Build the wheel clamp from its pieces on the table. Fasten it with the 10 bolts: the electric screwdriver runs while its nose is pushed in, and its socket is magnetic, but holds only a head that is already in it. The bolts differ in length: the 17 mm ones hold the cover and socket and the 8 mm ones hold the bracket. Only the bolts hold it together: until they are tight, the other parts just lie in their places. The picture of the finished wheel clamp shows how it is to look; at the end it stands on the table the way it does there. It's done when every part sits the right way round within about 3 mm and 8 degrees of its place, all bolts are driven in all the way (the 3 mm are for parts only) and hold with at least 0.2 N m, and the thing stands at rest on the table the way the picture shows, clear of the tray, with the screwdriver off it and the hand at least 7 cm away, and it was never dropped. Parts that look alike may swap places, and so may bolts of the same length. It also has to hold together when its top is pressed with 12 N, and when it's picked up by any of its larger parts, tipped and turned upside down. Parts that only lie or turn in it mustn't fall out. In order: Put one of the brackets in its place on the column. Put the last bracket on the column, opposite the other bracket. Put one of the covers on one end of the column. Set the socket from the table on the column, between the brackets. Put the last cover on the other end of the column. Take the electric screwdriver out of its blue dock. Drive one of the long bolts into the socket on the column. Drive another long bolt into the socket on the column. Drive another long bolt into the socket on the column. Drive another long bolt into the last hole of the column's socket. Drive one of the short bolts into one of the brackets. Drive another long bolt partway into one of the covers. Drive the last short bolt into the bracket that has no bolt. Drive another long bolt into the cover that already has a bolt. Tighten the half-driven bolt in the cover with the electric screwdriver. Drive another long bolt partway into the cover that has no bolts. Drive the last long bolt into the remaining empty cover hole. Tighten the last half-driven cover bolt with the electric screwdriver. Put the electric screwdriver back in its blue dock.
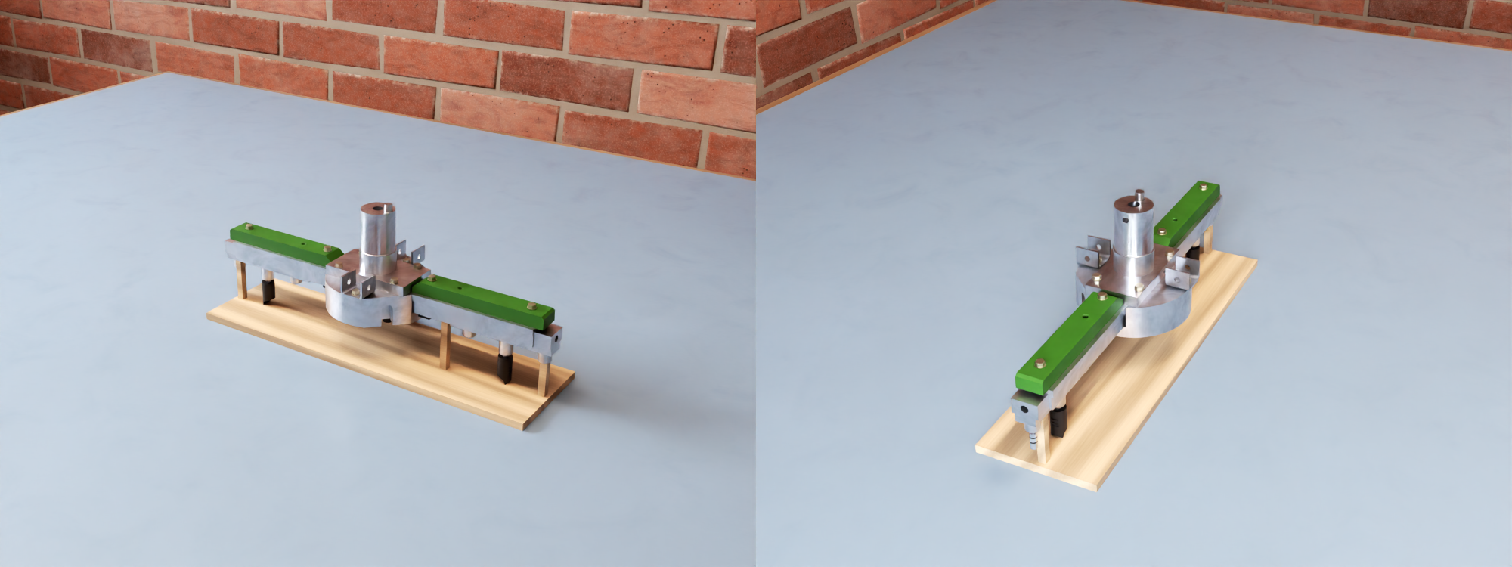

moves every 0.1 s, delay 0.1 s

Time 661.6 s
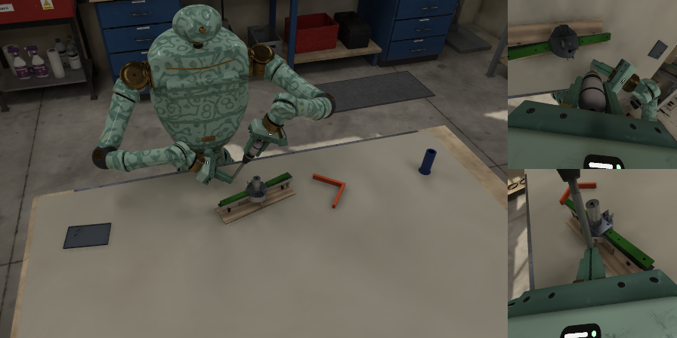C542 R475764528583556499500499400002e360747542 L493732529452588501415454474036e560716579

L497499500505489499500
L498499501509481500500
L500499502514472500500
L500499502516468500500
L500499501517469500500
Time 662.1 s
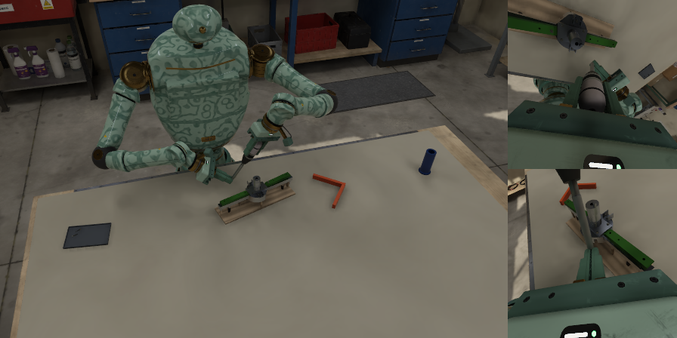C542 R475764528583556499500499400001e360747542 L492732529453588501430463439036e561712580

L500499500517469500500
L500499500517469500500
L500499500516468500500
L499499501513474500500
L499498501504492500500
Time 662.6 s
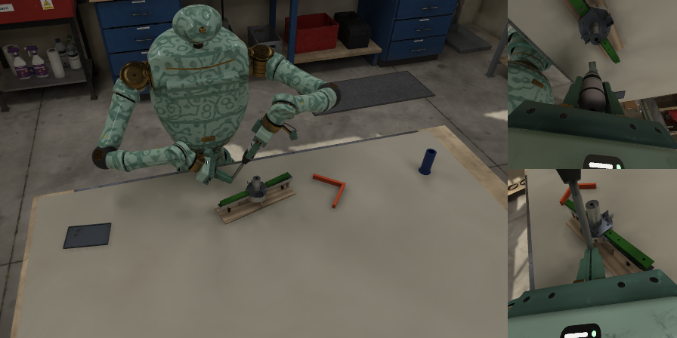C542 R475764528583556499500499400001e360747542 L493732529452588502471486405036e563706581

L499498500496507500500
hold
hold
L500499501
hold
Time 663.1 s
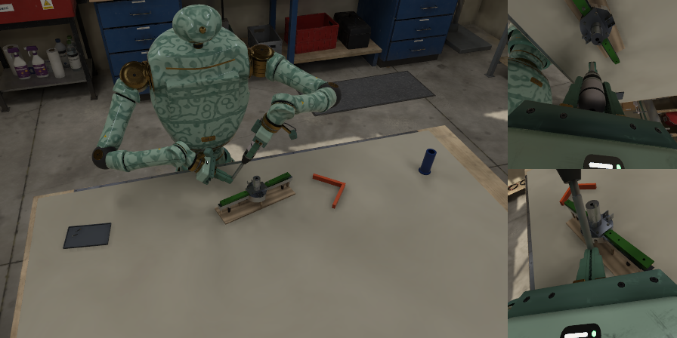C542 R475764528583556499500499400002e360747542 L492732529453588502474488404036e563705581

L500499501499500500500
hold
hold
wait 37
R500500501500500500514
R500500501500500500508
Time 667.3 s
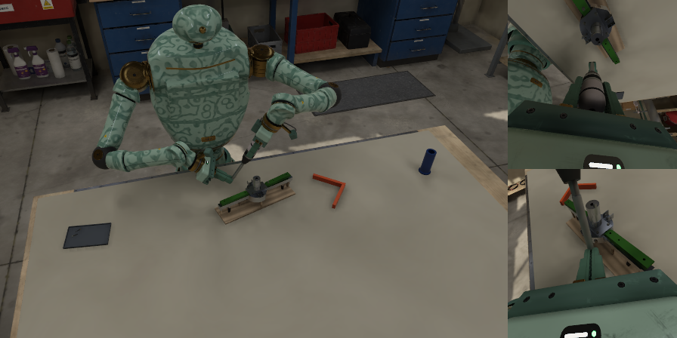C542 R475764528583556499500499400002e360747542 L492732529453588501474487404036e563705581

hold
hold
R498498500 L501497500
R492496499 L504494500499501500500
R483494498499499501500 L510491502498504498500
R469495494499499504500 L521489507495510493500
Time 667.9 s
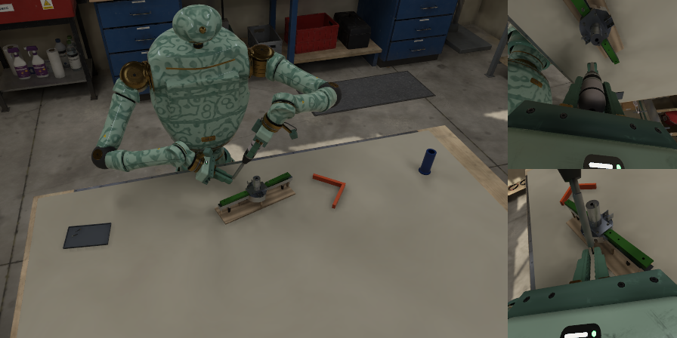C542 R474764528583556499500499400009e359746542 L493732529453588501473487404036e564705581

R456497489499499507500 L533489513493517488500
R449501486499499509500 L544492519491525483500
R445505484498498511500 L551494523491530479500
R445507482498498512500 L552494523492532478500
R443507481498498512500 L547495519495530479500
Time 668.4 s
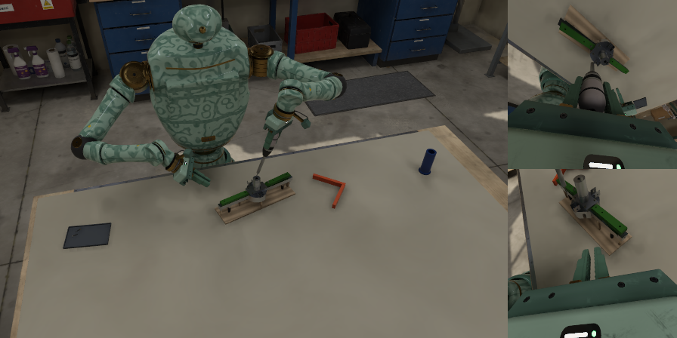C542 R454763523577564499501497400009e341735543 L509728535472596501444485418036e569698588

R440508480498498513500 L533502513497523484500
R438508480498498513500 L519507508499514491500
R440506481499498513500 L508509505500507496500
R444505482499498512500 L502507503
R445506481499498512500 L499504501
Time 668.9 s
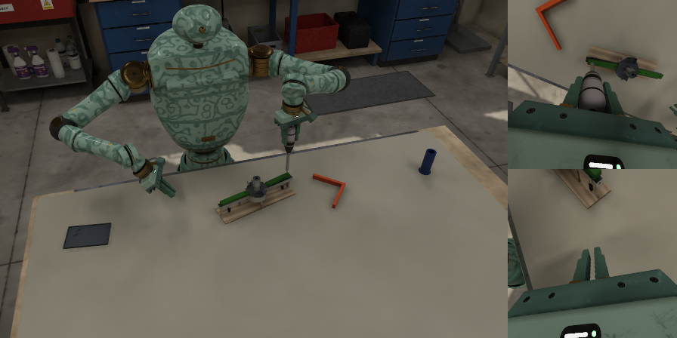C542 R421767512559581499506494400009e326719549 L527729542500600500414500449036e572696595

R444508481499498513500 Le500497500
R442509481499497513500
R440509481499497513500
R441509481499498513500
R441509481499498513500
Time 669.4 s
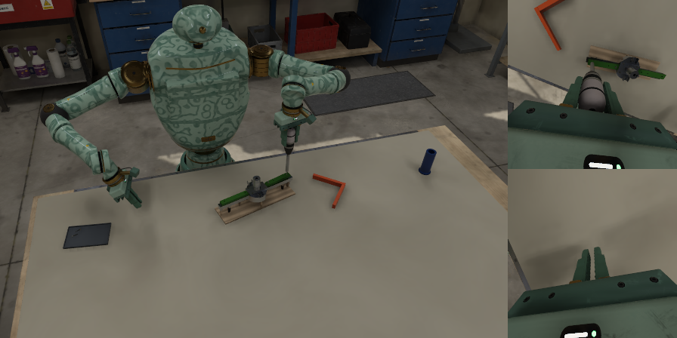C542 R391771502540592499512494401009e320710554 L527731542500600500414500449036e573696595

R443508482499498513500
R443507482499497513500
R441507482499497513500
R441507483499498513500
R442506483499498513500 L500498501500500499500
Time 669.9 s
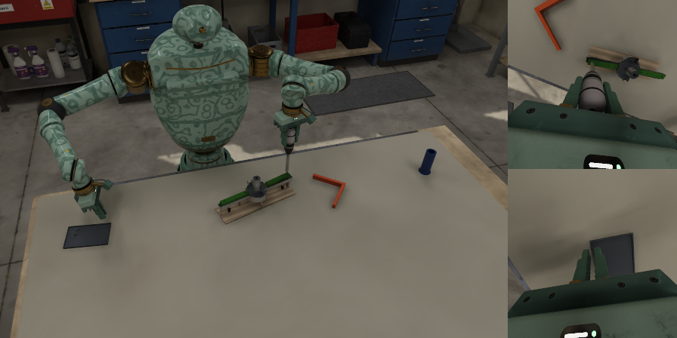C542 R364775494521598500517496402009e318707556 L527731542500600500414500449036e573696595

R450506485499498512500
R462510489500498509500
R476513494500499506500
R489512498
R497509500
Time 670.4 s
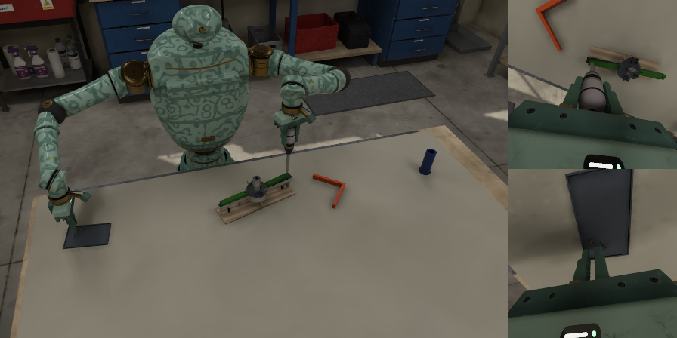C542 R339780486502600500521499402009e319708554 L527731542501600500414501449036e573696595

hold
hold
hold
hold
hold
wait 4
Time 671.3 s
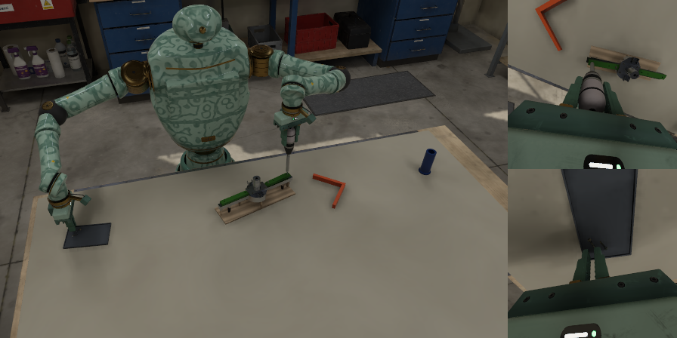C542 R338782486501600499521499402009e319709554 L527731542501600500414501449036e572696595

hold
hold
hold
hold
hold
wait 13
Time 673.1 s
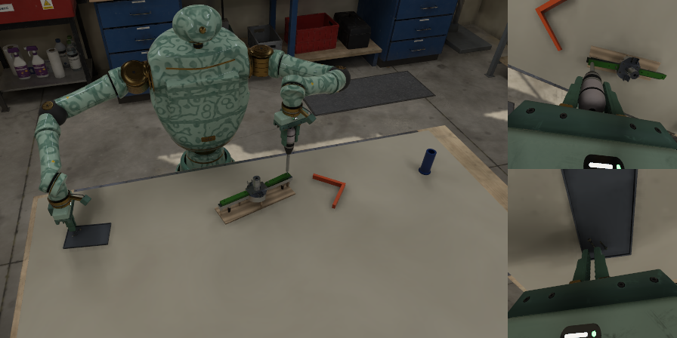C542 R338782486501600499521499402009e319709554 L527731542501600500414501449036e572696595

hold
hold
hold
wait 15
L499498501
L498497501
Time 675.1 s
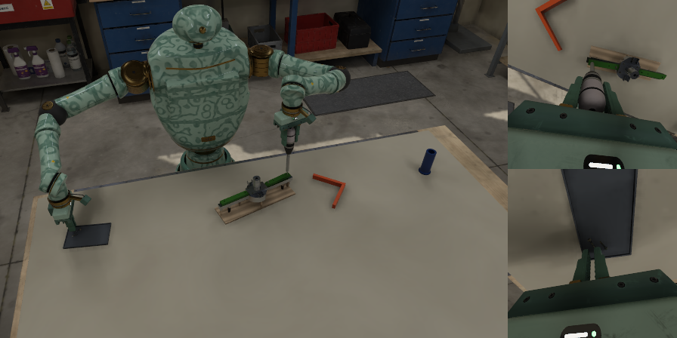C542 R338782486501600499521499402009e319709554 L527731542501600500414501449036e572696595

hold
L499499501
L500501500
L500501500
L500502501
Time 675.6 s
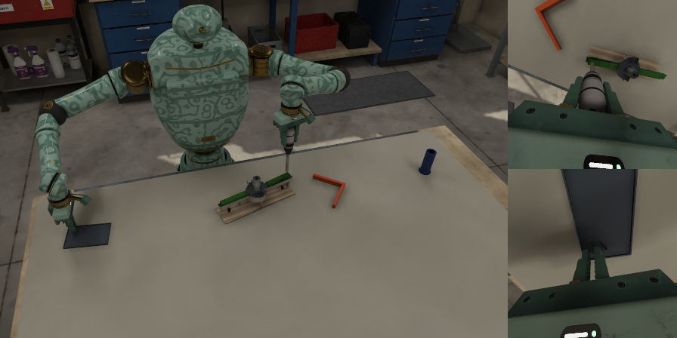C542 R338782486501600499521499402009e319709554 L526731542501600500414501449036e572696595

L500503501
L500498501
hold
L500499500
hold
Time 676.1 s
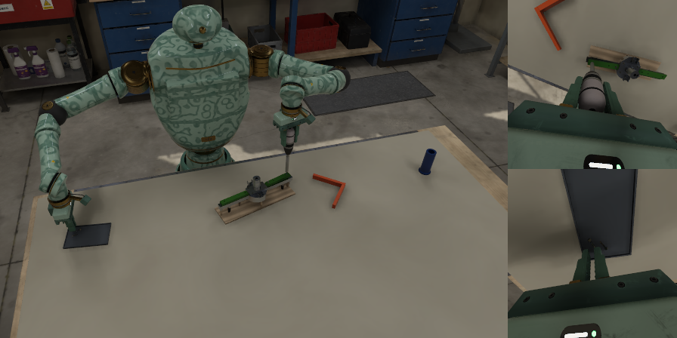C542 R338782486501600499521499402009e319709554 L526731543501600500414501449036e572696595

hold
hold
hold
hold
hold
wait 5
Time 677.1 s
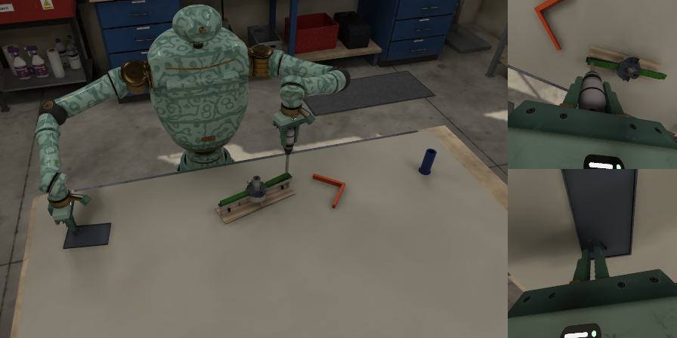C542 R338782486501600499521499402009e319709554 L526731542501600500414501449036e572696595

hold
hold
L500498500
L499498501
hold
L499500502
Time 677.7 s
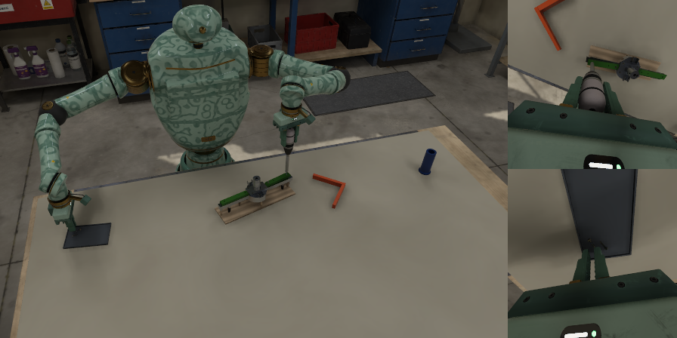C542 R338782486501600499521499402009e319709554 L526731543501600500414501449036e572696595

hold
L500499501
hold
hold
hold
hold
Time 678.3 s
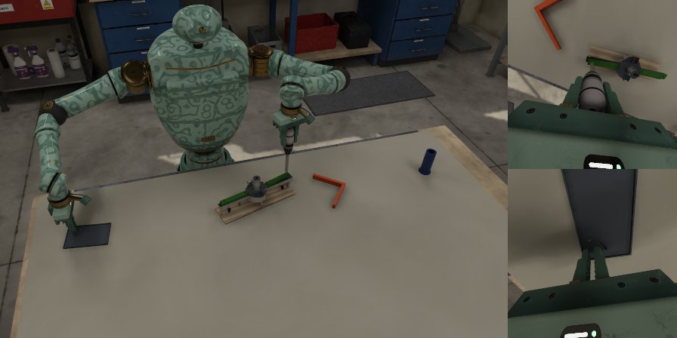C542 R338782486501600499521499402009e319709554 L526731543501600500414501449036e572696595

hold
hold
hold
hold
hold
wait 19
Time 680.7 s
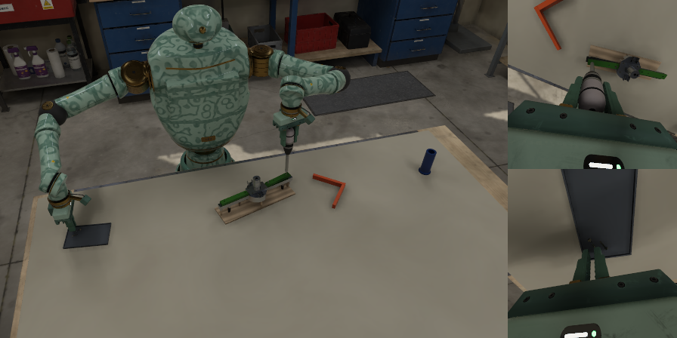C542 R338782486501600499521499402009e319709554 L526731543501600500414501449036e572696595

hold
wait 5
L500498501
hold
hold
L501498501
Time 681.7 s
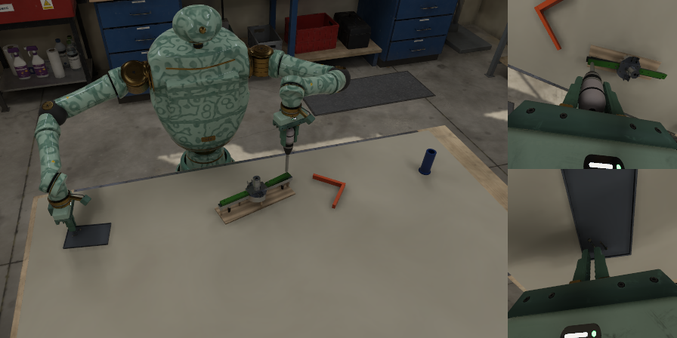C542 R338782486501600499521499402009e319709554 L526731543501600500414501449036e572696595

hold
L500499500
L499501500
L499501501
L500499501
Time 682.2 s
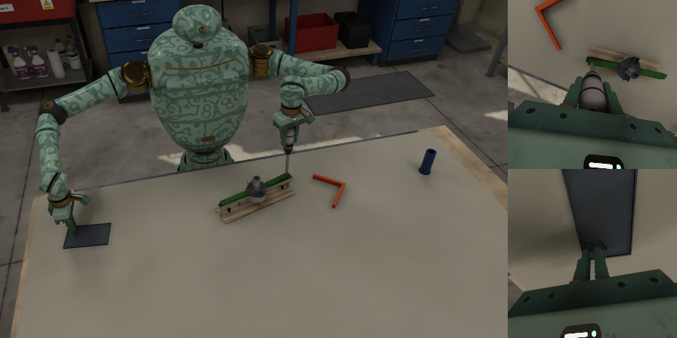C542 R338782486501600499521499402009e319709554 L526731543501600500414501449036e572696595

hold
hold
hold
hold
hold
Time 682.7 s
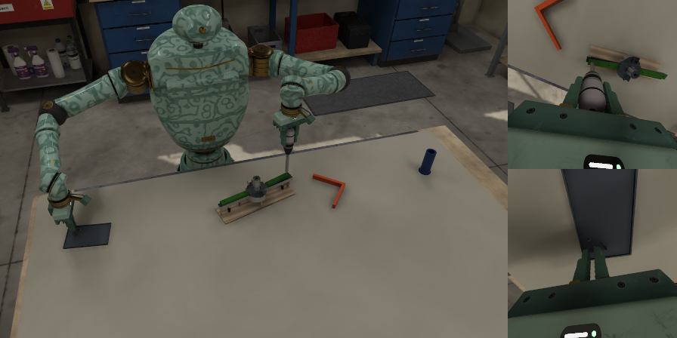C542 R338782486501600499521499402009e319709554 L526731543501600500414501449036e573696595

hold
hold
hold
hold
hold
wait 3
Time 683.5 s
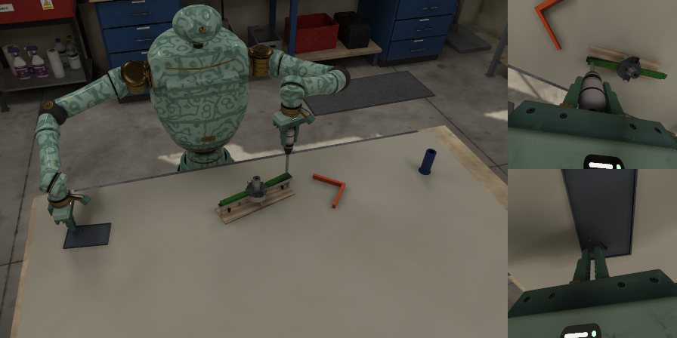C542 R338782486501600499521499402009e319709554 L526731543501600500414501449036e573696595

hold
hold
hold
hold
hold
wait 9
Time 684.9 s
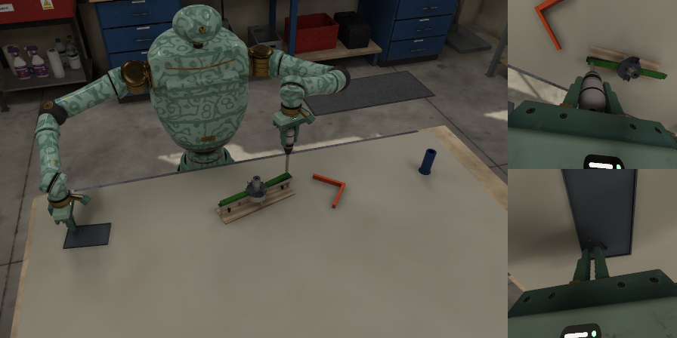C542 R338782486501600499521499402009e319709554 L526731543501600500414501449036e573696595

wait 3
L500497501
hold
hold
L499498501
L499499501
L499500501
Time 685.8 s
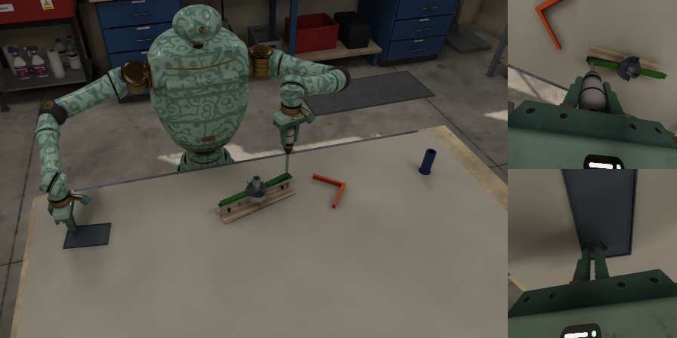C542 R338782486501600499521499402009e319709554 L526731543501600500414501449036e573696595

L500501501
L500501501
L500502501
L501503500
L501502500
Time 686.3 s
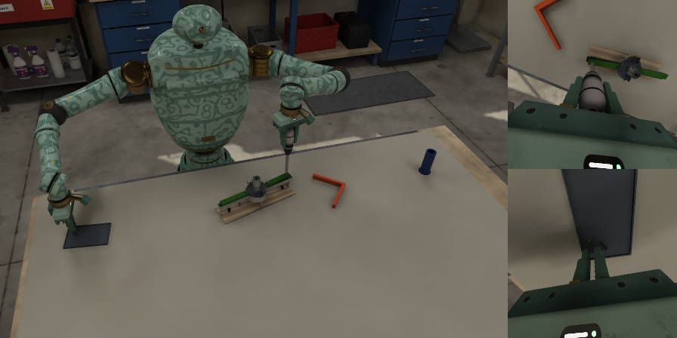C542 R338782486501600499521499402009e319709554 L526732543501600500414501449036e573697595

L500501501
L499501501
hold
L500500500
L500501501
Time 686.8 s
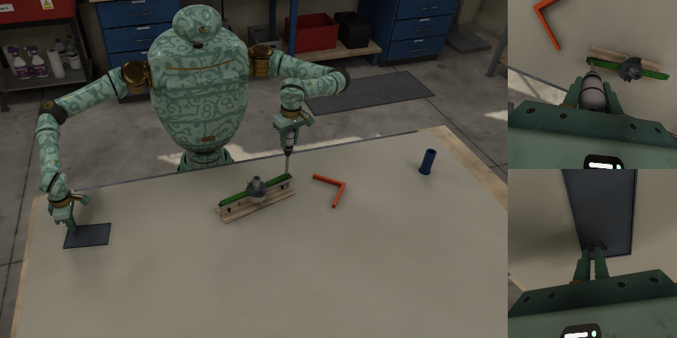C542 R338782486501600499521499402009e319709554 L526734543501600500414501449036e573698595

hold
L500498501
hold
hold
hold
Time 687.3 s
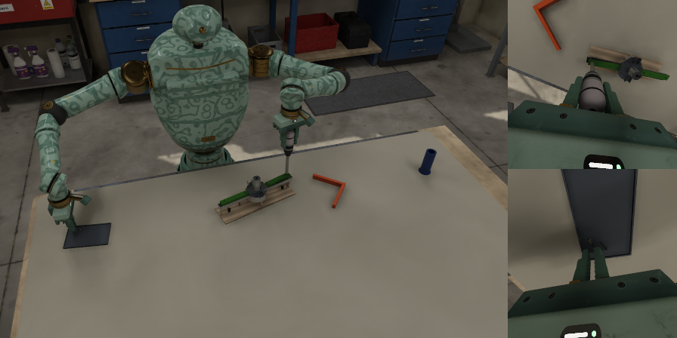C542 R338782486501600499521499402009e319709554 L526734543501600500414501449036e573698595

hold
L500499500
hold
hold
hold
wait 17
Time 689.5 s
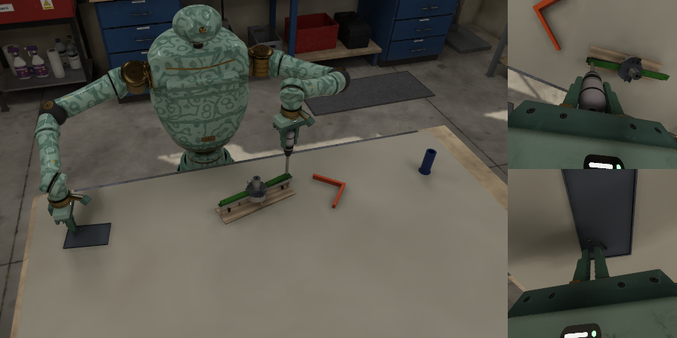C542 R338782486501600499521499402009e319709554 L526734543501600500414501449036e573698595

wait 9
L500498501
L501497501
L501497500
L501498498
L500500498
L500502499
L499502500
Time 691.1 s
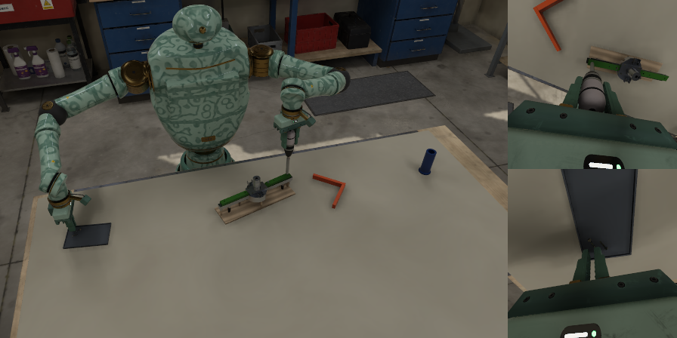C542 R338782486501600499521499402009e319709554 L527733542501600500414501449036e573698595

L500498501
hold
hold
hold
hold
hold
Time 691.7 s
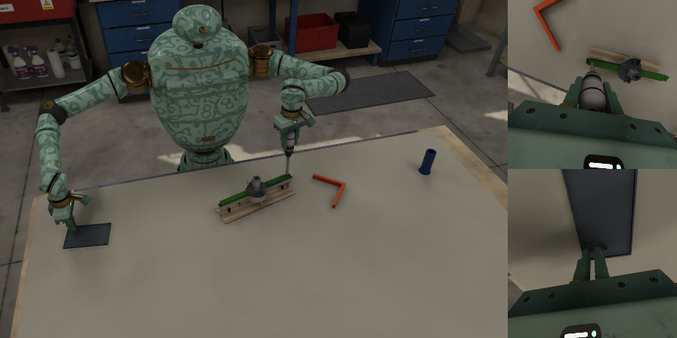C542 R338782486501600499521499402009e319709554 L527734542501600500414501449036e573698595

hold
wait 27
L499499500
L499500501
L499501501
L499501501
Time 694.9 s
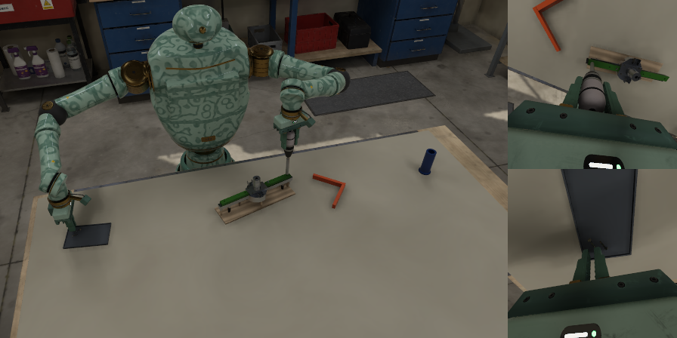C542 R338782486501600499521499402009e319709554 L527734542501600500414501449036e572698595

hold
L501501500
L501501501
L500501502
hold
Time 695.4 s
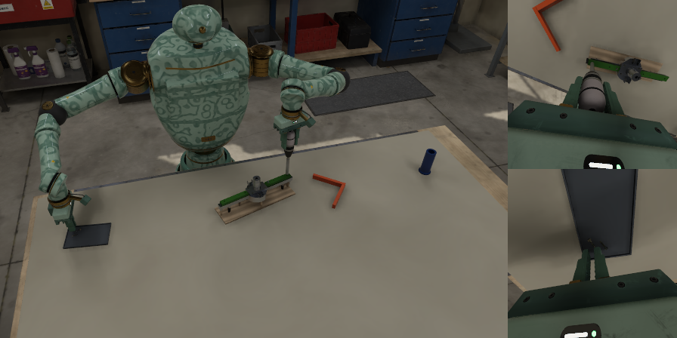C542 R338782486501600499521499402009e319709554 L527734542501600500414501449036e573698595

hold
L500501500
hold
hold
hold
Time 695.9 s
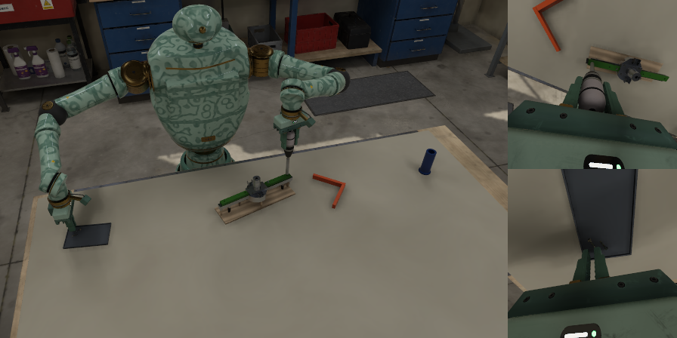C542 R338782486501600499521499402009e319709554 L527734542501600500414501449036e573698595

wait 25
L500503501
L500504501
hold
hold
hold
hold
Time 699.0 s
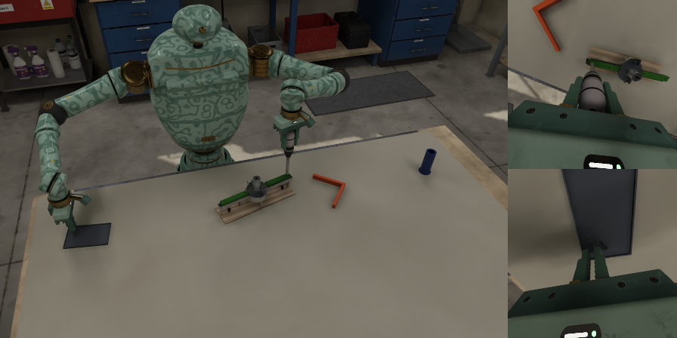C542 R338782486501600499521499402009e319709554 L527734542501600500414501449036e573698595

hold
hold
Le501498501
L500503501
hold
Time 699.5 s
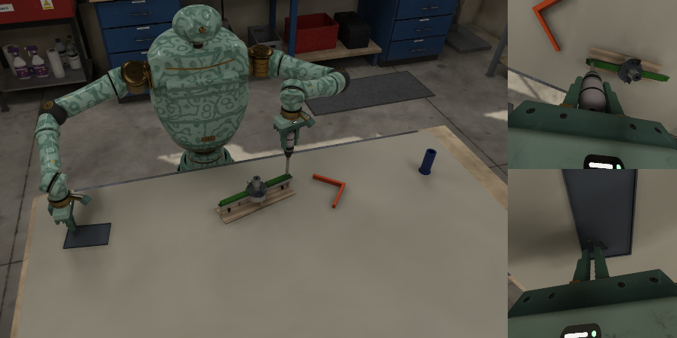C542 R338782486501600499521499402009e319709554 L527734542501600500414501449036e573698595

L500503501
hold
hold
L500503500
hold
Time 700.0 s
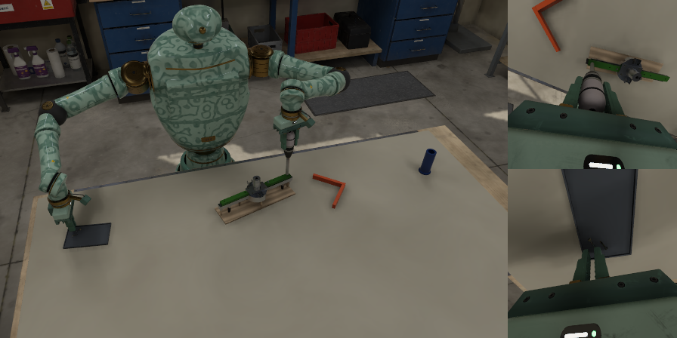C542 R338782486501600499521499402009e319709554 L527735542501600500414501449036e573698595

L500503501
L500503501
hold
L500504501
hold
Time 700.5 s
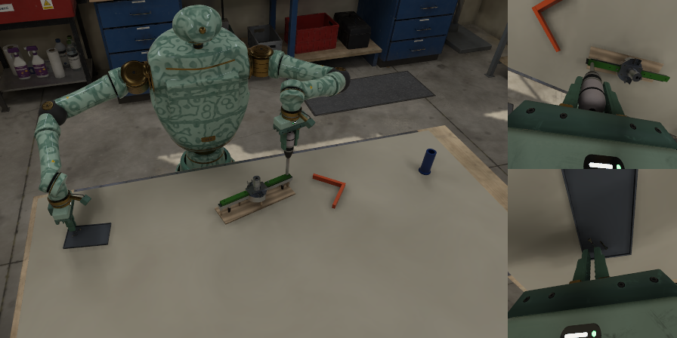C542 R338782486501600499521499402009e319709554 L527735542501600500414501449036e573698595

hold
hold
hold
hold
R500499500500499500508
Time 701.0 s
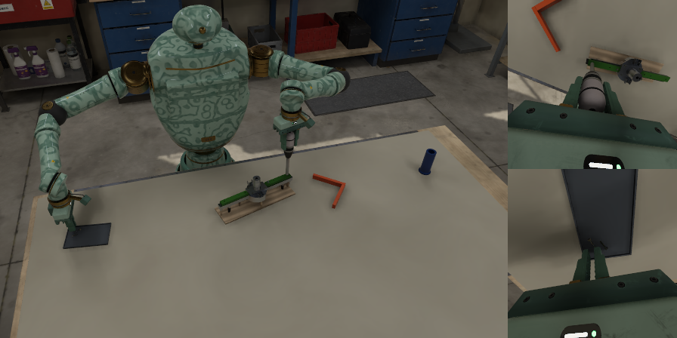C542 R338782486501600499521499402009e319709554 L527735542501600500414501449036e573698595

R501500499500493500500
R502500498500484500500 L500504501
R502500497500473500500
R503499496499464500500
R504499496499460500500
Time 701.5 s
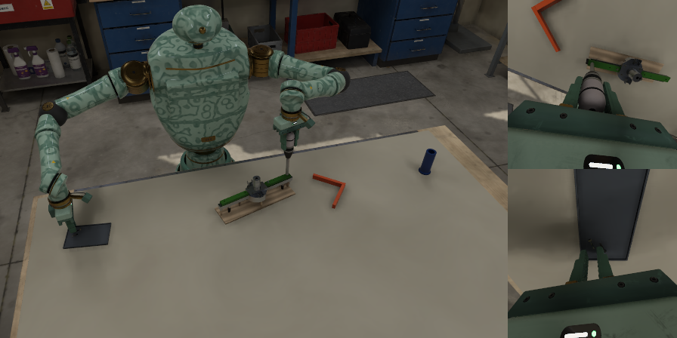C542 R339782485501600500542499409017e320709553 L527735542501600500414501449036e573698595

R504500496500460500500
R504500497500468501500
R503500498500477500500
R501499499500488500500 L500504501
R500499500
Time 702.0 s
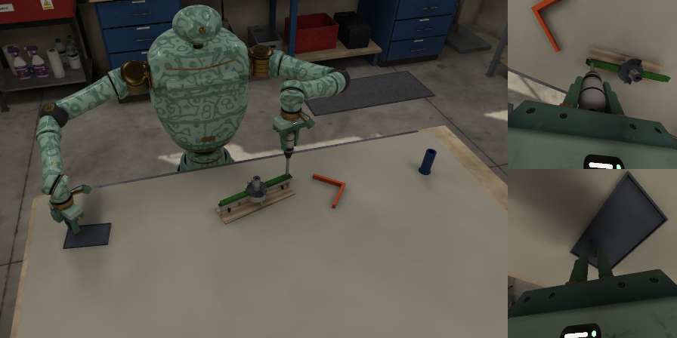C542 R341782484501600500585499447017e321710552 L527735542501600500414501449036e573698595

hold
R500500500500500500500
hold
hold
hold
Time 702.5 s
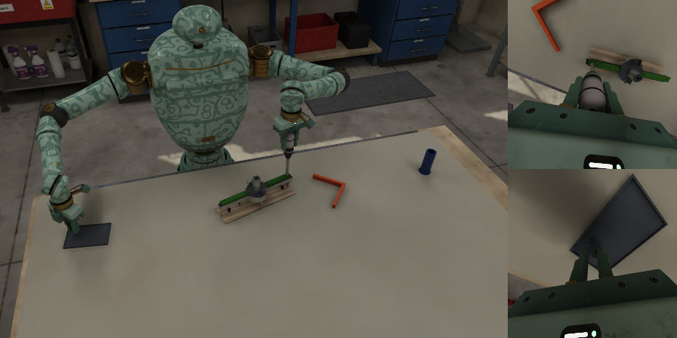C542 R341782484501600500588499453017e321710552 L527736542501600500414501449036e573698595

hold
hold
L500504500
hold
L500503501
